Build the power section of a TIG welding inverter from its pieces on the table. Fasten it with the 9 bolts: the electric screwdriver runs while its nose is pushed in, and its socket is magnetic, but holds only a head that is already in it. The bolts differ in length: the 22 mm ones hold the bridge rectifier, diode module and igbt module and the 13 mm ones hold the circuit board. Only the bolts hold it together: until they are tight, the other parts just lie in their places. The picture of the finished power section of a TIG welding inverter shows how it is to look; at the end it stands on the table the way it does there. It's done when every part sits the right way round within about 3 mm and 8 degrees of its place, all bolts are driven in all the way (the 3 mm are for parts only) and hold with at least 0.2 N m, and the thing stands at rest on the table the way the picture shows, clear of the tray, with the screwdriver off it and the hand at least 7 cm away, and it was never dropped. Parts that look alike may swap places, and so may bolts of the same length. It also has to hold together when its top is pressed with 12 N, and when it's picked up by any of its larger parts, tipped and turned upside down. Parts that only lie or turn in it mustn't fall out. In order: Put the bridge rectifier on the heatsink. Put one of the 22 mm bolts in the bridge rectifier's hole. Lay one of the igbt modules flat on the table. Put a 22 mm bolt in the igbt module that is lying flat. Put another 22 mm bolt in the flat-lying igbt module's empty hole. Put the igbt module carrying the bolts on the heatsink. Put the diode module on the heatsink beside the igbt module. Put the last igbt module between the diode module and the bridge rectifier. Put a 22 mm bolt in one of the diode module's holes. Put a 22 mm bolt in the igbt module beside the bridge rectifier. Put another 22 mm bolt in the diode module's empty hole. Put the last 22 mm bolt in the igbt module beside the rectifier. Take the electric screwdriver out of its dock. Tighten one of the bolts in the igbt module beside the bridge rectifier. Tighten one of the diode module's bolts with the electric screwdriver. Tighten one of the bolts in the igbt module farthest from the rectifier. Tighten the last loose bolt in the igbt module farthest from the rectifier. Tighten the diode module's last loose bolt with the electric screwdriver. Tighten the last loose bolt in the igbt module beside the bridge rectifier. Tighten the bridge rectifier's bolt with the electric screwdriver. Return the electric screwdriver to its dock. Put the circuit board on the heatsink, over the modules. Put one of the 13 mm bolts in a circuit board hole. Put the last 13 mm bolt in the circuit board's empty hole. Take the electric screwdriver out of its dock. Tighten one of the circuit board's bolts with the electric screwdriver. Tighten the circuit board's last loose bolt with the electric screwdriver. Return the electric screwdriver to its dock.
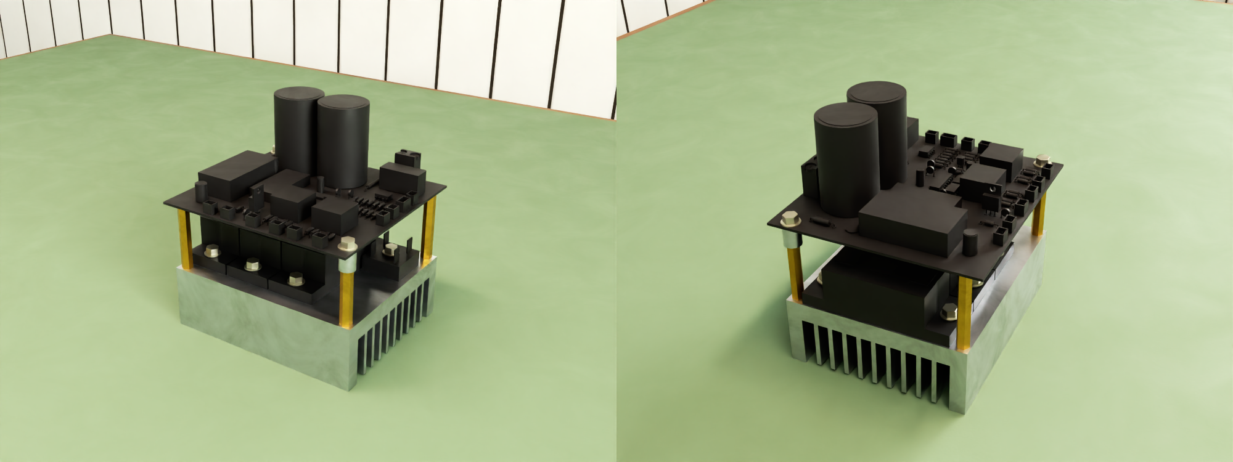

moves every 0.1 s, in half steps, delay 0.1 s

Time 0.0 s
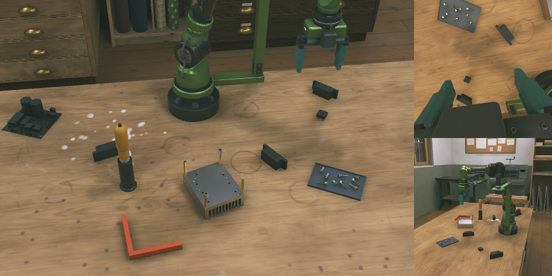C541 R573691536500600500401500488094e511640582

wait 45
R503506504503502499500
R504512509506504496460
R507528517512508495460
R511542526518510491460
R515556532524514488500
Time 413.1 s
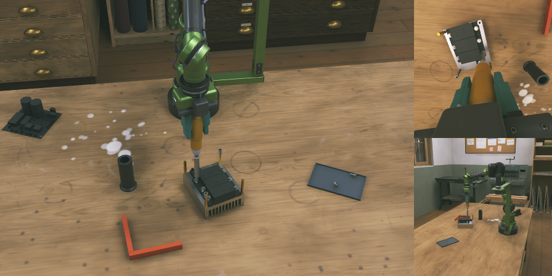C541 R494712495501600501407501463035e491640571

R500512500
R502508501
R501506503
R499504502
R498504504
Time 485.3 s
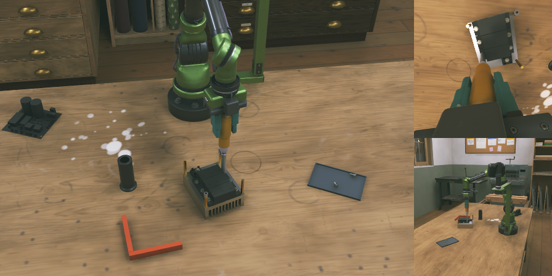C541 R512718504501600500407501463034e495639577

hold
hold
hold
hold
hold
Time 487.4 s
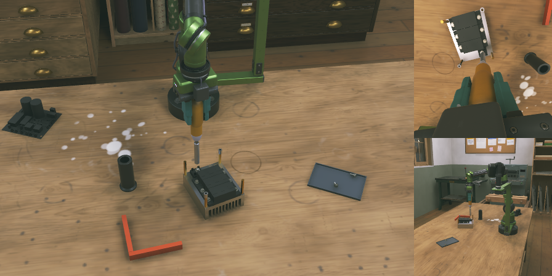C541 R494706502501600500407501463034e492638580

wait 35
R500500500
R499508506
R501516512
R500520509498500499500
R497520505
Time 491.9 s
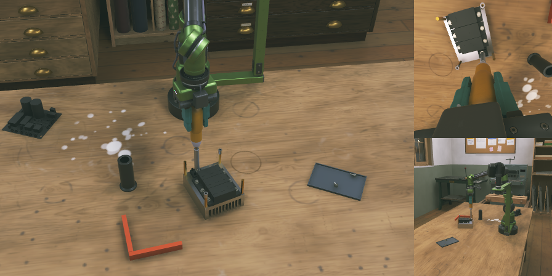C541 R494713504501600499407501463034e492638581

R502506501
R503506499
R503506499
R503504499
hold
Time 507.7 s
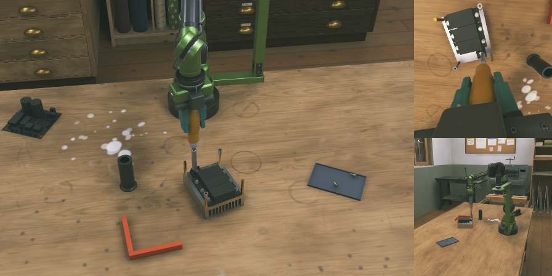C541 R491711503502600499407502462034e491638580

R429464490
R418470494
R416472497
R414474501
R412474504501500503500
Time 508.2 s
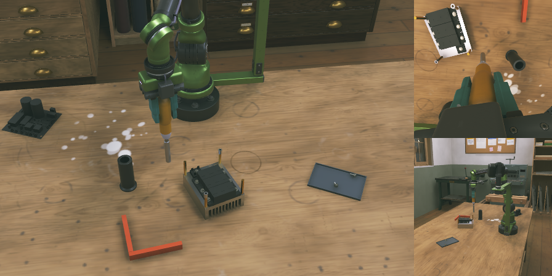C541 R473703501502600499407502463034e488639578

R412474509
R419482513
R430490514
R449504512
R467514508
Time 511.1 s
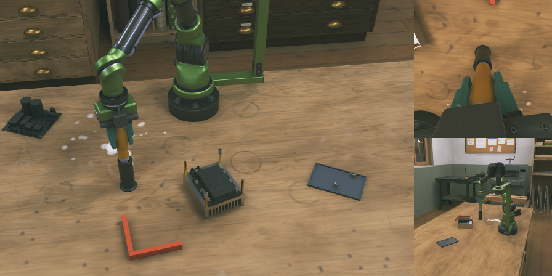C541 R446729505502600500407501463034e481642568

R497500501
hold
hold
hold
R497502501501500503521
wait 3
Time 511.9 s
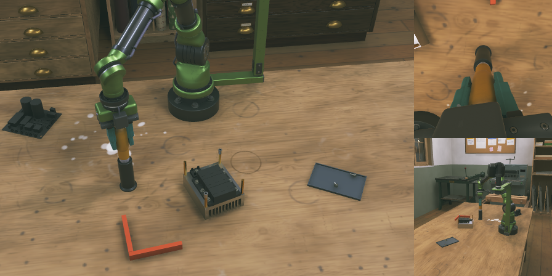C541 R446729505502600500407502463034e481642568

hold
hold
R500498500
R502488501
R502474501
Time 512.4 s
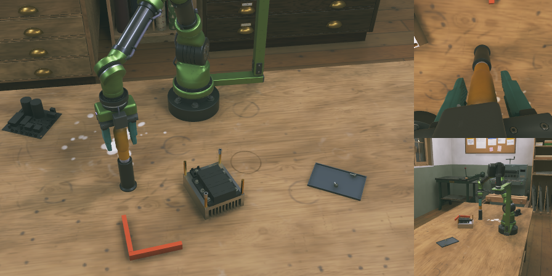C541 R445729505501600500407501463055e481642568

R501458498
R500444500
R499436502
R499438502
R500452500
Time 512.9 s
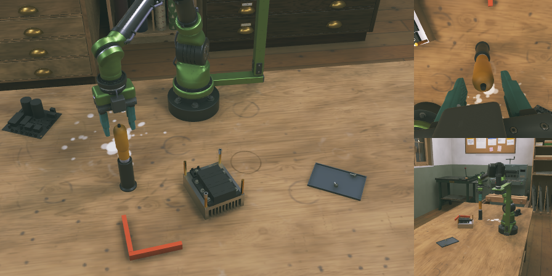C541 R446715505501600500407501463055e482641571

R500470500
R500488500
hold
hold
hold
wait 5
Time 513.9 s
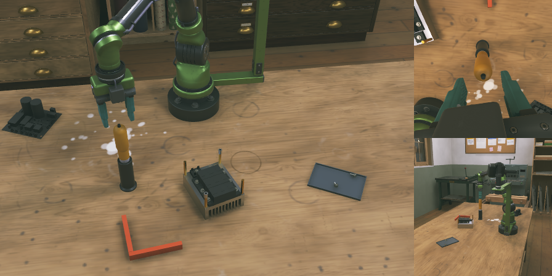C541 R446710505501600500407501463055e483640573

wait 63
R498498504500504500500
R492496507500508500493
R483494516500514500500
R475494523500520500500
R467492533500526500500
R459490540500532500500
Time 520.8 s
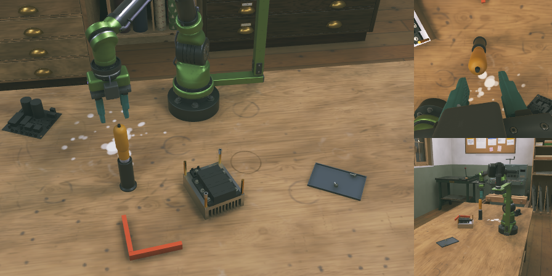C541 R442709508501600500404501472048e482640574

R456492542500536500500
R457496541500536500500
R454500542500534500500
R451504542500536500500
R453506543500536500500
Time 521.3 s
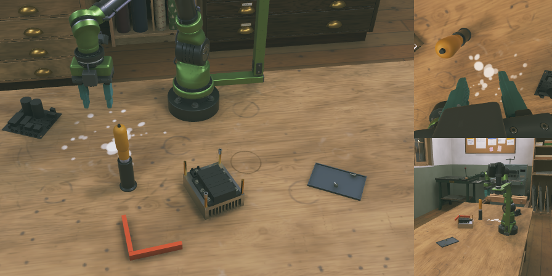C541 R430707519501600499400501504048e481639578

R458506543501536498500
R458506543503534499500
R456508542502534501500
R456512542500534500500
R458514543500534500500
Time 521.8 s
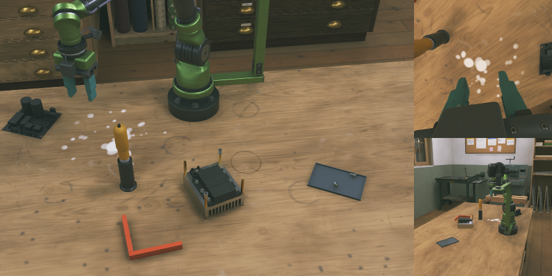C541 R418709531501600500407501537048e479639578

R456514542502534501500
R457514541500536500500
R455514540500536500500
R456514542502534501500
R456514542499534502500
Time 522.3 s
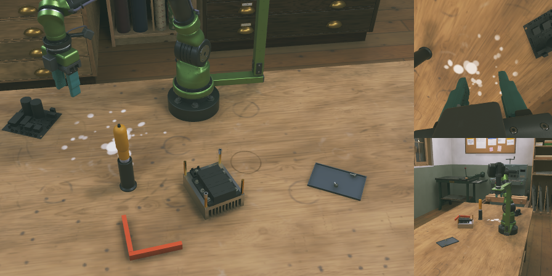C541 R406713542501600500424501565048e474641576

R456516542499534502500
R458518542500534500500
R458518542502534501500
R458518542502536501500
R458518542500536500500
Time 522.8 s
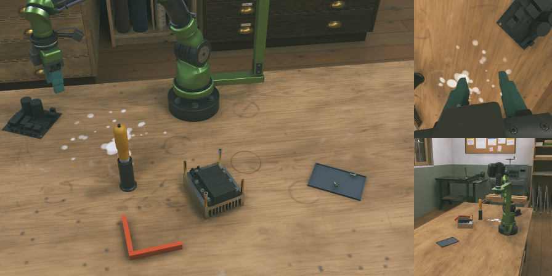C541 R394717554501600500449500586048e468643573

R458520543500534500500
R456522542500534500500
R453526543500536500500
R452526545500536500500e459530479
R455528544501536503500
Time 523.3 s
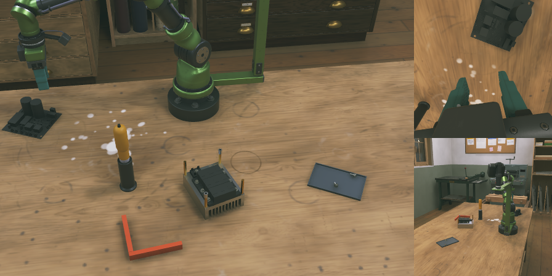C541 R382723565501600500481500598048e457649570

R457530541501534503500e459538475
R458532542500534500500e455546470
R457534541500534500500e451554473
R459534540500532500500e454552481
R465532534499528502500e460548486
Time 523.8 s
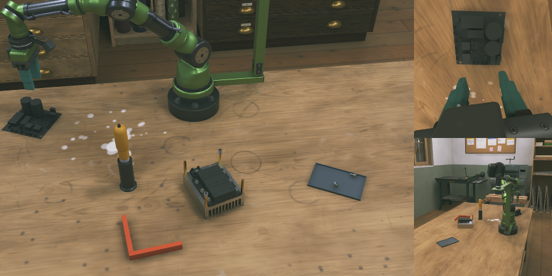C541 R369733578501600500517500598048e442664563

R474524525501520503500
R483516516502512501500e480526494
R491508509500506500500
hold
hold
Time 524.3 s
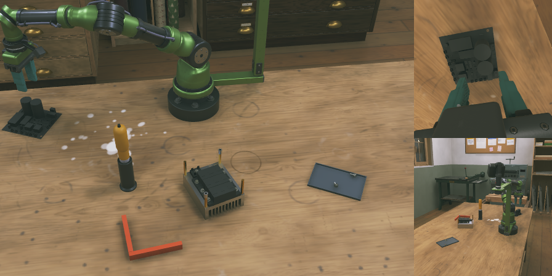C541 R364737583501600500531500595048e437670561

hold
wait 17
R500502500
R497510501e496512491
R497522501500502500500
R495534504e489526486
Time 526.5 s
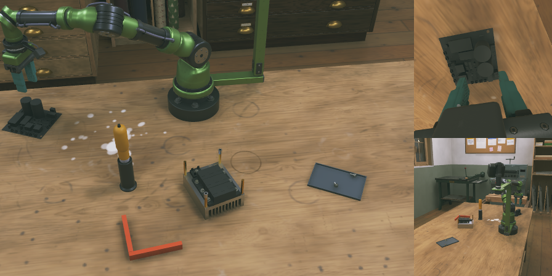C541 R363739583500600500531500595048e437670561

R495544506
R495550504
R495552504
R495550504
R498544504
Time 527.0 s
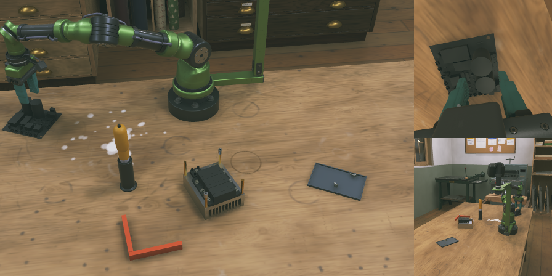C541 R362751585501600500531500595048e434677559

R499534502502500501500
R499526497
R499518497
R500512500
hold
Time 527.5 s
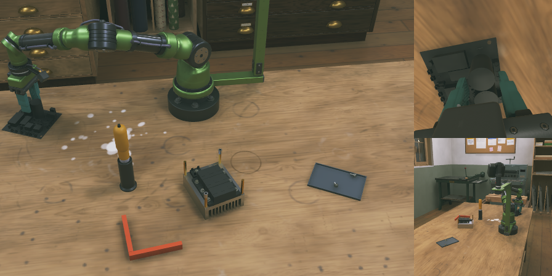C541 R362759585500600501531499595048e432681558

hold
R500500500500500500472
hold
hold
hold
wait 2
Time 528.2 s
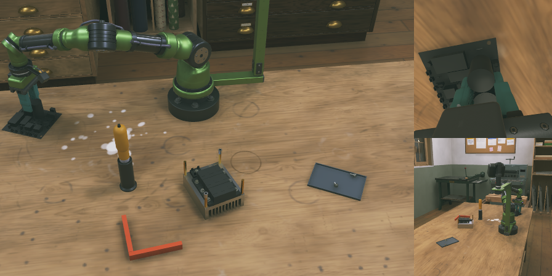C541 R362760585500600500531500595034e432681558

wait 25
R500496500
R498490499
R502478496
R507460495500496500500e513482496
R513442489500492500500
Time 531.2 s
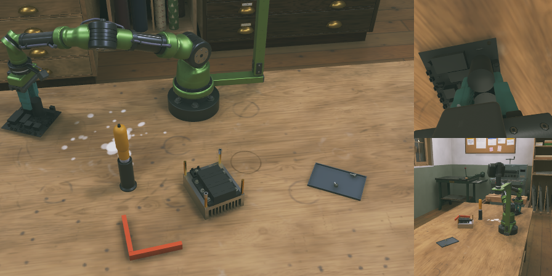C541 R362756584500600501531499595034e432680558

R518426482498488499500
R526416475498484499500
R536408474500478500500
R540406471500476500500
R543408468501474498500e555448501
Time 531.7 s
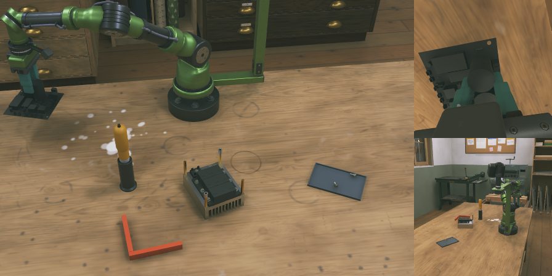C541 R369735578500600500516500599034e442668557

R546412463501472498500
R547414461498472499500
R551416461498470499500
R558422458501466498500
R561428455501464498500
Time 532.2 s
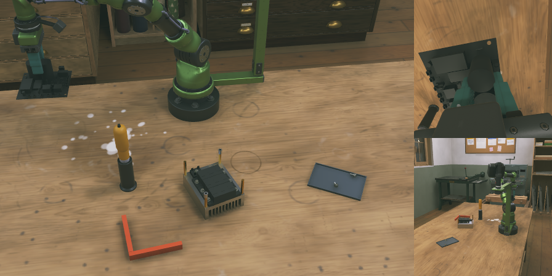C541 R382711569500600500489500599034e458654560

R562434453498464499500e562466520
R561442451498462499500
R562452449501462498500
R562460449501462498500
R562468449498462499500
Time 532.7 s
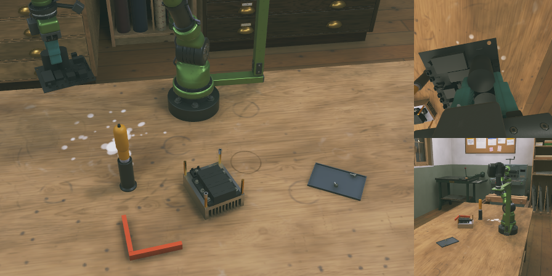C541 R399696556500600501456499590034e475644566

R565474448498462499500
R565478448500462500500
R563480447500462500500
R560482448499462497500
R562482449499462497500
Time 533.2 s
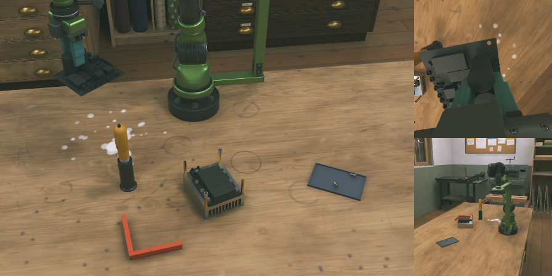C541 R417690542500600500427500568034e485639577

R563484451500462500500
R563490451500462500500
R563494451498462499500
R563498451498462499500
R562504449500462500500
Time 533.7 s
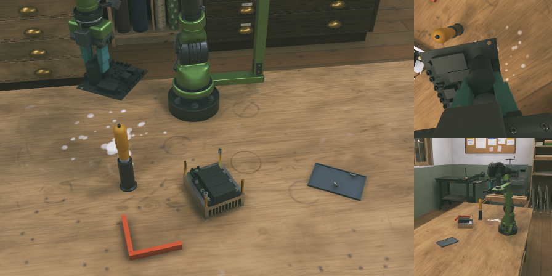C541 R434687529500600500407500538034e487637584

R560512448501462498500
R561520451501462498500
R560530452498462499500
R560538452498464499500
R560548452500464500500
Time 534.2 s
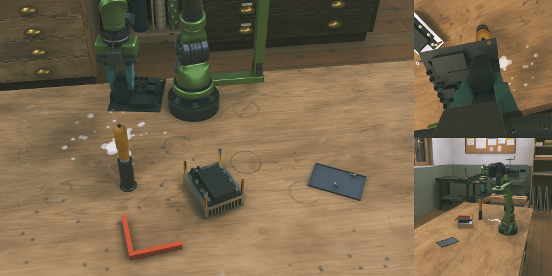C541 R450692515501600500400501502034e490638583

R558562453500464500500
R554572456498466499500
R551580458498468499500
R549582462500472500500
R545584465500476500500e527516456
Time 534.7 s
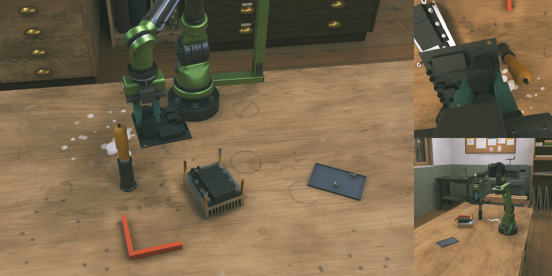C541 R466712503501600500404501471034e494639575

R540580471498480499500
R531566480498486499500
R522548487500492500500
R513530493500496500500
R505516498
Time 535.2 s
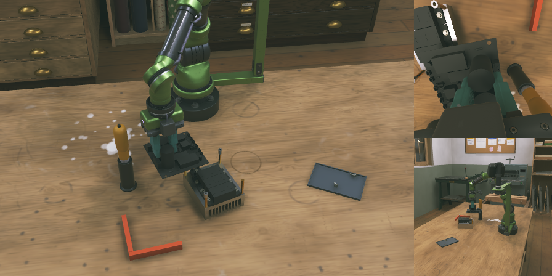C541 R474730497501600500410501457034e499643566

R503504499
hold
R500498500
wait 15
R507500499
R516500495
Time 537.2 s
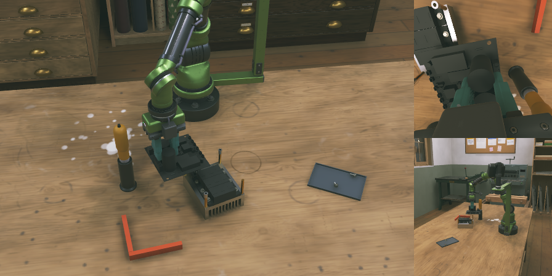C541 R475731497501600500410500457034e500643565

R531500489
R542500483
R549502483
R549502483
R549504483
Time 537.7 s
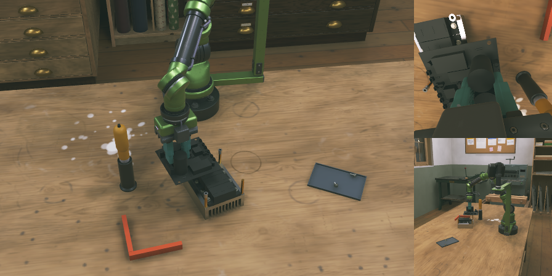C541 R484732494500600500410500457034e503644564

R548504484
R548506486
R543510486
R531514489
R516512495
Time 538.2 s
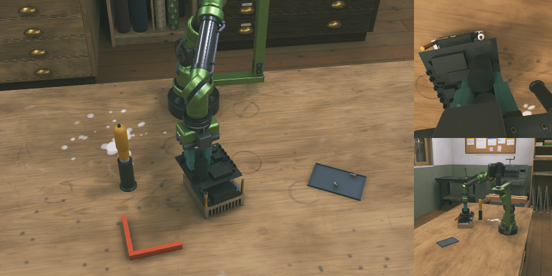C541 R497734489500600500410500457034e508647561

R505510498
R500508500
hold
hold
hold
